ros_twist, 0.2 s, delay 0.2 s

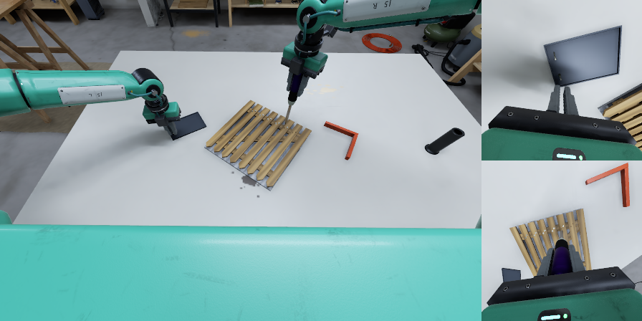R 633 -168 209, 0 -1 -100, -64 -77 1, 29. L 594 267 44, 0 -4 -100, 11 -99 4, 8. Base. Camera 124 1 607, 52 0 -86, 1 -100 0

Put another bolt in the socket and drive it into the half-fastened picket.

right_twist: {linear: {x: 0.000, y: 0.000, z: 0.000}, angular: {x: 0.00, y: 0.00, z: 0.00}}
right_gripper: {position: 0.000}
left_twist: {linear: {x: 0.002, y: -0.001, z: 0.002}, angular: {x: 0.02, y: 0.00, z: 0.03}}
left_gripper: {position: 0.009}
cmd_vel: {linear: {x: 0.000, y: 0.000}, angular: {z: 0.00}}
